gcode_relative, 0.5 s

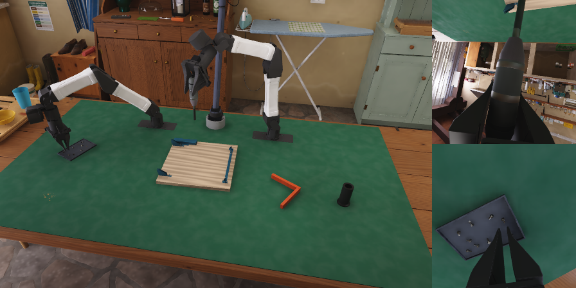R 386 -617 38, 0 1 -100, 79 -61 -1, 11. L 290 -51 325, 79 -37 -49, 42 91 1, 35. Camera 1441 267 916, -80 -15 -58, -18 98 0

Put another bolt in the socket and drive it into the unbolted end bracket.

T1 G91 G1 X0.4 Y0.0 Z-13.8 A0.2 B0.0 C-0.1 S11.4
T2 G91 G1 X0.0 Y0.0 Z0.0 A0.0 B0.0 C0.0 S25.1
